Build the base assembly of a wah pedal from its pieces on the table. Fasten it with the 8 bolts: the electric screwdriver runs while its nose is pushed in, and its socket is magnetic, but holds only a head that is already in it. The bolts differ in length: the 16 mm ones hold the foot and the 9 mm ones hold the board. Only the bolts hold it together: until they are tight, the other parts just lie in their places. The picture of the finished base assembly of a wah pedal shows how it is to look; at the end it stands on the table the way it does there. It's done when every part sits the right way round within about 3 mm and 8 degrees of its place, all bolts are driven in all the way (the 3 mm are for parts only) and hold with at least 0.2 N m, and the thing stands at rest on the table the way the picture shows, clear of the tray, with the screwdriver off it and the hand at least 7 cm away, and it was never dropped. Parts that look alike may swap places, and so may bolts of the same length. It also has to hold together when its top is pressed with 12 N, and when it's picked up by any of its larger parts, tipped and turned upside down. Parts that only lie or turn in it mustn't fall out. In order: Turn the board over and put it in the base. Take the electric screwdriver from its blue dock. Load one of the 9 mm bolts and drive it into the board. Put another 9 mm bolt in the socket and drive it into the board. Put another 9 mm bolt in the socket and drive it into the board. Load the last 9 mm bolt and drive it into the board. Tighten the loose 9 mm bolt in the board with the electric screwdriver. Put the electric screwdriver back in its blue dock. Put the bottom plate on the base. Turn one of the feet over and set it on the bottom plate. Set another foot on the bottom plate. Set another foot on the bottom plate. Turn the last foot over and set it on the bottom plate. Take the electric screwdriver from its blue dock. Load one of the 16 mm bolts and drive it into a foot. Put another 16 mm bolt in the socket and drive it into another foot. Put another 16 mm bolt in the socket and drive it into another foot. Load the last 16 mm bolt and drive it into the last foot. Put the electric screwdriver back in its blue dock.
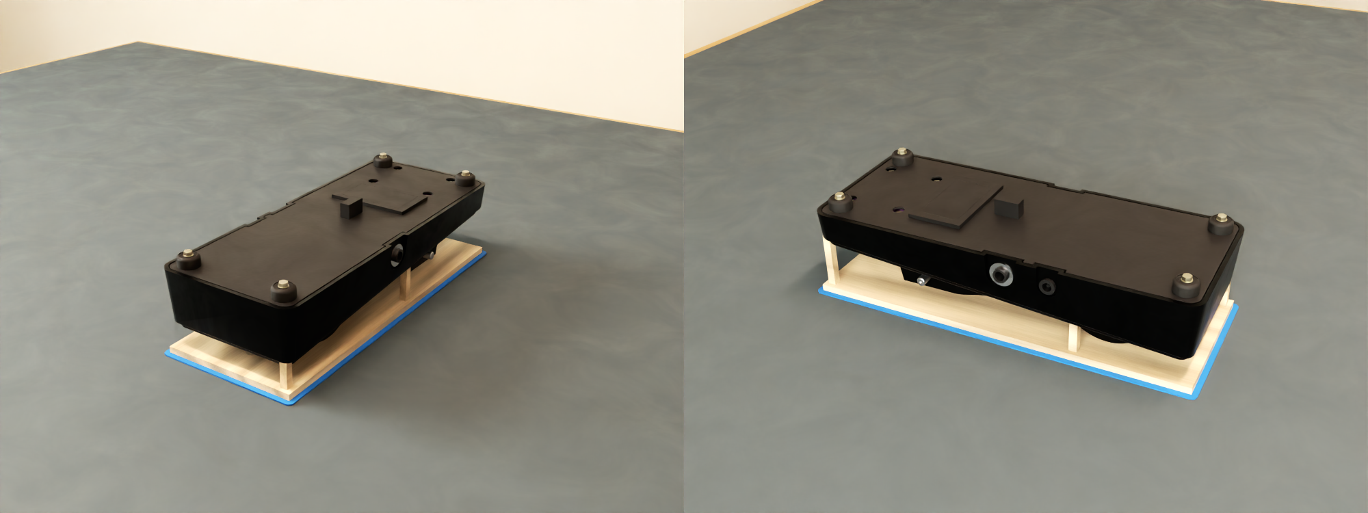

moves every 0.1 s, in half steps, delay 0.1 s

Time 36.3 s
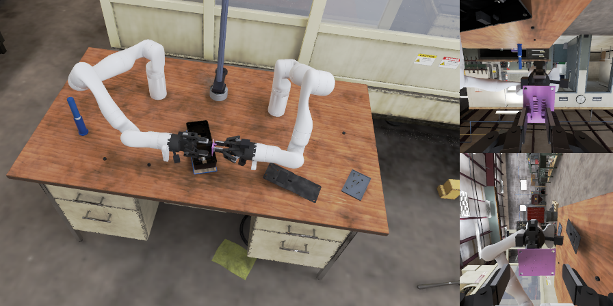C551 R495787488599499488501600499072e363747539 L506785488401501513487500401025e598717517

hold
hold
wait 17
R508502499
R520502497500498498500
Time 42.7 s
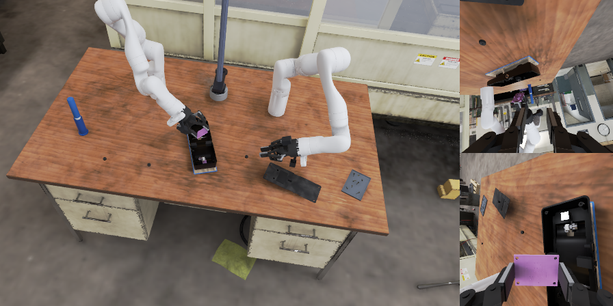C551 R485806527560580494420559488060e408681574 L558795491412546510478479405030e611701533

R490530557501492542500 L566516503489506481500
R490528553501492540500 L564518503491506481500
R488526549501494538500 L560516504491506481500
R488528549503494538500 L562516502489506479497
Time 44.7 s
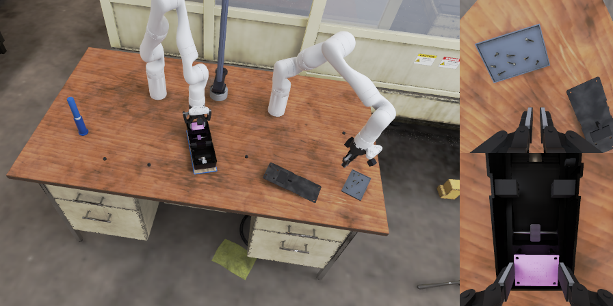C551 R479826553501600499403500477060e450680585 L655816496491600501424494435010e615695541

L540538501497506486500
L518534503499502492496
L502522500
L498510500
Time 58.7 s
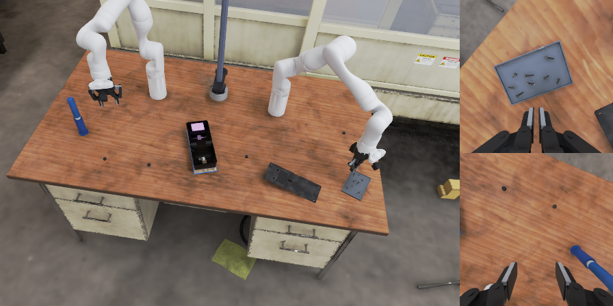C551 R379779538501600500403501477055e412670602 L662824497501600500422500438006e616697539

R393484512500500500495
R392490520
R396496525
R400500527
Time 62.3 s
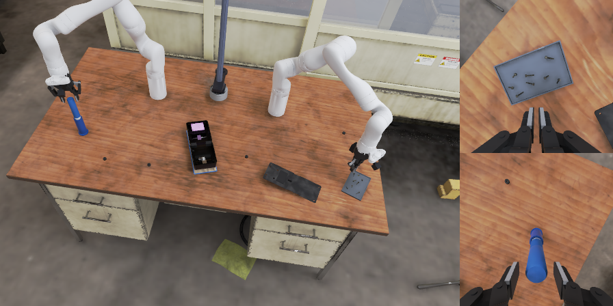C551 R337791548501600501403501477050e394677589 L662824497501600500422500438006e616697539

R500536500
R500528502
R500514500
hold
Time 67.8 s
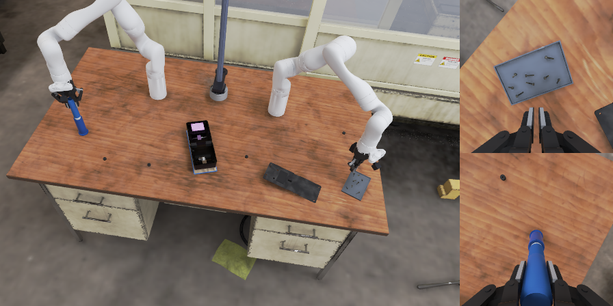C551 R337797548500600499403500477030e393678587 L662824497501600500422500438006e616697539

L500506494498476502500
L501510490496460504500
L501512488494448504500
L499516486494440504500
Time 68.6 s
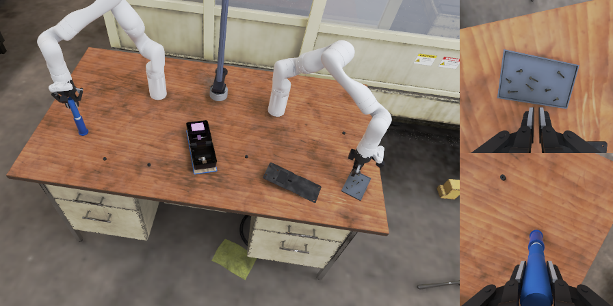C551 R337797548500600499403500477030e393678587 L663828492498600493478493403006e615701534

L501512486495436508500
L501514486495436510500
L499514486495436510500
L503514484495436510500
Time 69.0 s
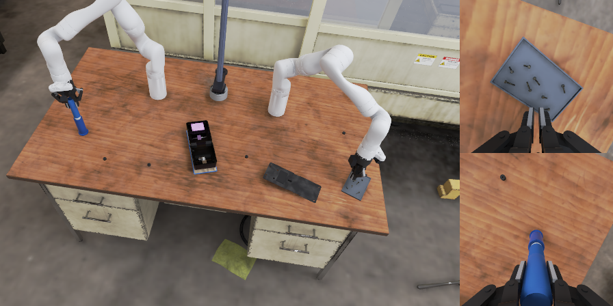C551 R337797548500600499403500477030e393678588 L663831489496599488525490404006e614704531

L501512484495436512500
L503512486495436514500
L501512486497436514500
L501514486497438514500
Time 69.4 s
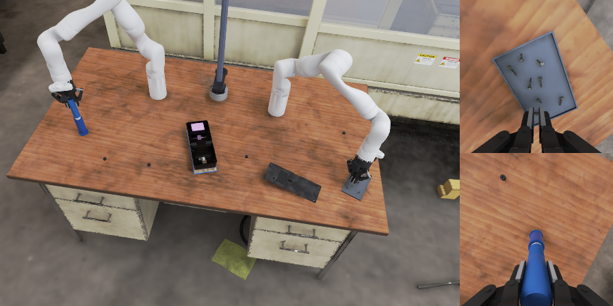C551 R337797548500600499403500477030e393678587 L664834486495598483567491426006e614707528

L501512484497442514500
L503512488497450512500
L501510490497460510500
L500506494500472506500
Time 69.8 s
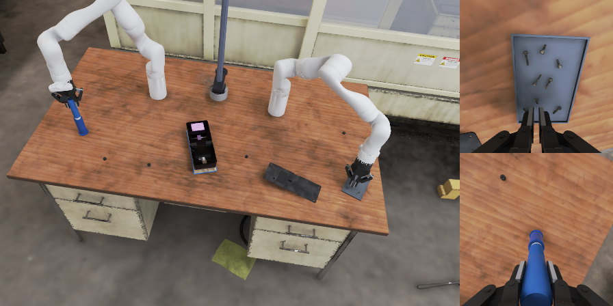C551 R337797548500600499403500477030e393678587 L664836483493598479591498458006e613710526

L502504498500482504500
L498502498
L500500502500498502500
hold
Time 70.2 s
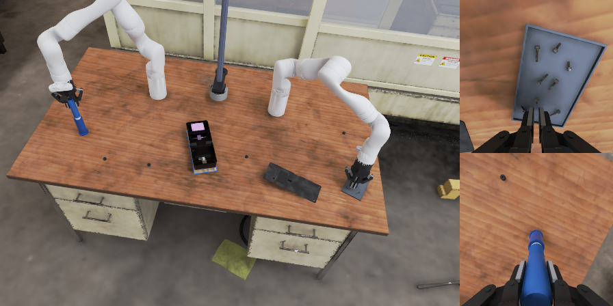C551 R337797548500600500403500477030e393678587 L664837483493597478595500469006e613710526

L502500500
hold
hold
hold
hold
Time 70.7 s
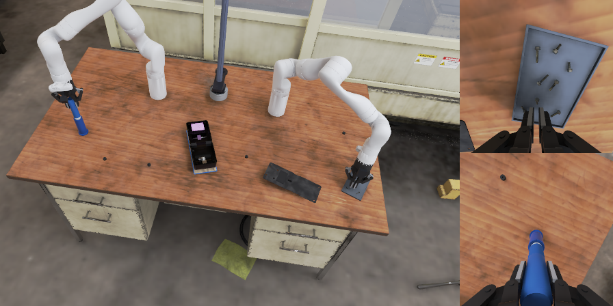C551 R337797548500600499403500477030e393678587 L664837483492597478595500469006e614710526

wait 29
L500502500
L502510498
L502516498
L502516500
L500510500
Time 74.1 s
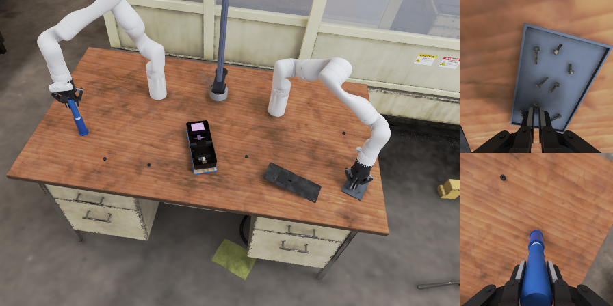C551 R337797548500600499403500477030e393678587 L665839482492597478595500469006e615712525

hold
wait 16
L498502500500500500497
hold
hold
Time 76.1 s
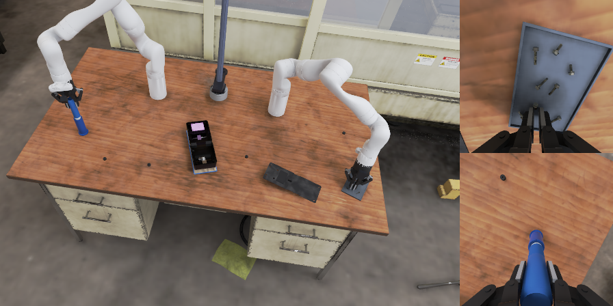C551 R337797548500600499403500477030e393678587 L665840482493597478595500469003e615712525

hold
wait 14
L500502500
R500486500 L498490500500502500500
R500468500 L496472502500506500500
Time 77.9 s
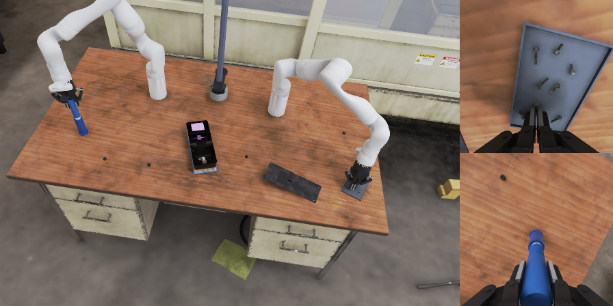C551 R337797548500600500403500477030e393678588 L664840482493597478595500469001e615712525

R500436500500500500500 L484462501498518498500
R498412500 L470466504498532496500
R498398500 L450484504498546496500e492468524
R500394498 L444492504494558494500
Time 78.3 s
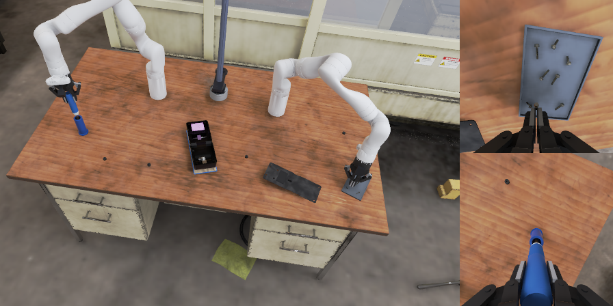C551 R337785548500600500403500477030e396676591 L661834483491597478590499457001e613708528

R513402493500498498500 L440498504495562492500
R529416490 L438502504494562494500
R553442482502494494500 L436498501492564493500
R576464471503492492500 L437502508492564493500
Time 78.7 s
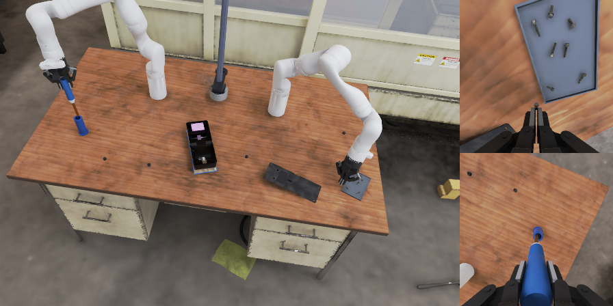C551 R341764547501600500403501476030e401673597 L647833483486597480559492420001e611701533

R593490465503490492500 L434500503492564493500
R603504463501490492500 L436502503492564493500
R603512463501490490500 L436502503490564495500
R601512461499490490500 L438500504488564495500
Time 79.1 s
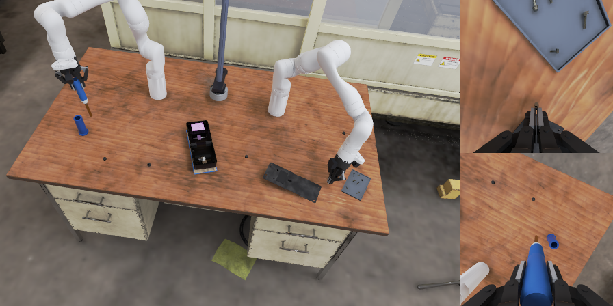C551 R357762541506600501405506470030e405672598 L635833484482597482521486403001e610698535

R599510463499490490500 L437502506488564495500
R601510465501490490500 L436500503486564497500
R601512463501490490500 L438500504486564497500
R601514463499490490500 L435500505486564497500
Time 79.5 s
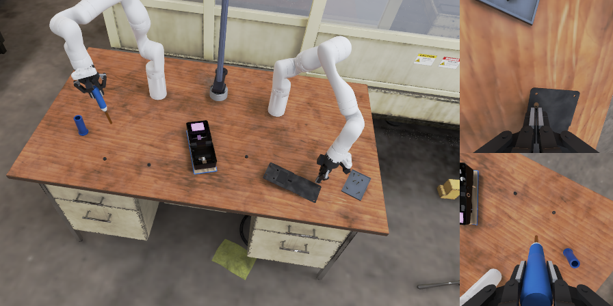C551 R381765532514599502408514463030e409672597 L620834485476596483469476408001e611696539

R601516463499490490500 L433498507484562497500
R601514463499488490500 L437498506482562497500
R599514463499490490500 L438498504482562497500
R599512461499490490500 L434502501482564499500
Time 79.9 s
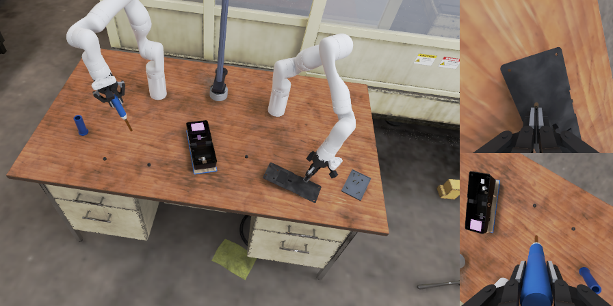C551 R402768524520598503412519456030e412672594 L606833486471594484431468435001e613694541

R599512461499490490500 L434502501482562499500
R601512461499490490500 L436504503480562499500
R599512463499490490500e520510467 L433502505480562499500
R601514463499490490500 L435504505478562498500
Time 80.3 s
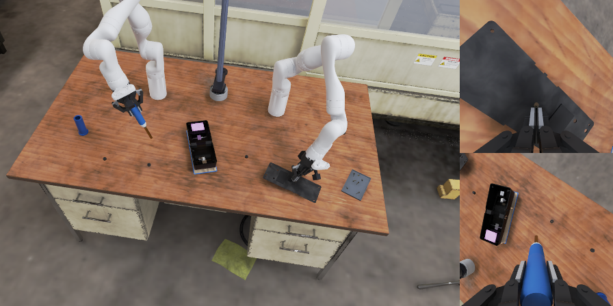C551 R421771517526597504417524450030e414674589 L594834487466593486411463472001e614695541

R601512463497490490500 L429510507480562501500
R601512463497490490500 L427512509480562501500
R601512463497492490500 L431510509478560500500
R601512463497492490500 L427508509478562502500
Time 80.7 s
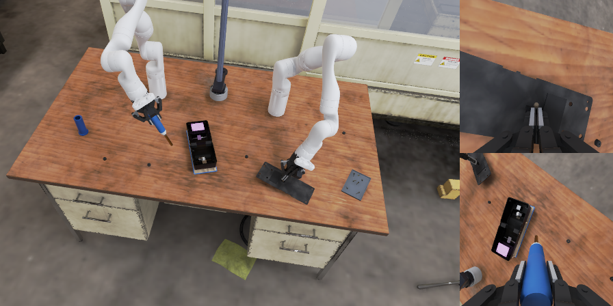C551 R442774509532595505422529444030e418677581 L582833487462592487408465519001e616695542

R601512461497490490500 L427508509478562502500
R601512461497490490500 L427510507476562502500
R599512461497490490500 L423514507474562504500
R597512461497492490500 L431510505474560502500
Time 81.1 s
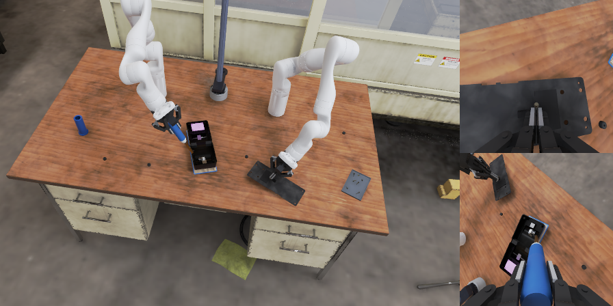C551 R466778500539592506429534438030e424683570 L566834489456589490431473567001e620699539

R597512463497492488500 L431508505474558504500
R599512465497492488500 L433508505474556504500
R599512465495492490500 L439508506476550504500
R601512463495490490500 L445508506480542503500
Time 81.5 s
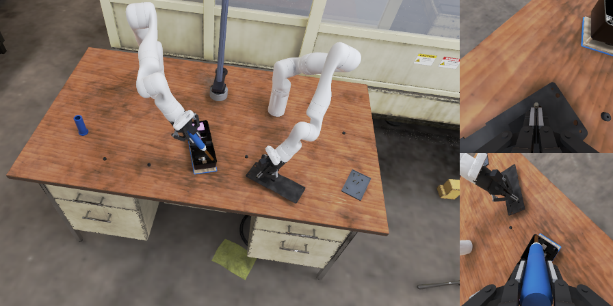C551 R486780493545589507436538433030e431690560 L553834489451587491465490593001e622704535

R597516465495492490500 L462504503484530503500
R593522467497492490500e543546459 L476500502488520501500
R582526476497494492500 L488502503494512502500
R563532486498496494500
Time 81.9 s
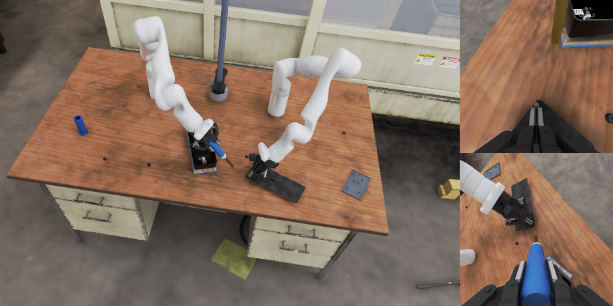C551 R507785486550586508443539428030e440700551 L546835490449586492485500599001e622707533

R542532495
R524526498 L500500498500500500500
R512516501
hold
